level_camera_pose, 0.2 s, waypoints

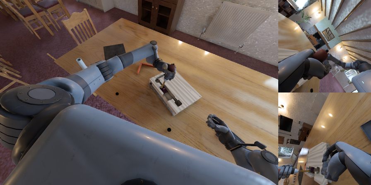R 378 528 123, -75 -1 66, 54 56 62, 0, tips 18 39 107, 24 50 109, 6 43 72, -13 41 64. L 163 415 302, -12 -9 -99, -99 -3 12, 0, tips 38 -59 105, 24 -37 70, 6 -36 69, -13 -33 63. Base. Head 21 62. Camera 649, 0 88 47, 100 0 0
R594632281425499566554556562000t500500500i500500500m500500500r500500500 L541604326488491401401497512000t500500500i500500500m500500500r500500500 B500500500 E500500

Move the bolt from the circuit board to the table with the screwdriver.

Rm500500499 L540604324488494401401503512000t499497498i497492487m504489491r503489490
